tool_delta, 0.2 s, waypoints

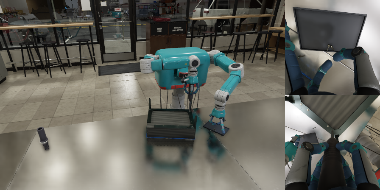R 310 550 1119, 1 100 2, 18 -2 98, 25, tips 0 -19 122, 18 0 122, 0 19 122, -19 0 122. L 471 742 1012, 0 100 0, 100 0 9, 7, tips 0 11 111, 96 0 109, 0 -10 111, -96 0 109. Base. Camera 793, -1 45 89, 100 3 0

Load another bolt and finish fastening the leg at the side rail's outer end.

R499501502499500500486t499526483i467502477m498465474r534502476 L500499500500500500501t500501500i500500500m500499500r499500500 B500500500
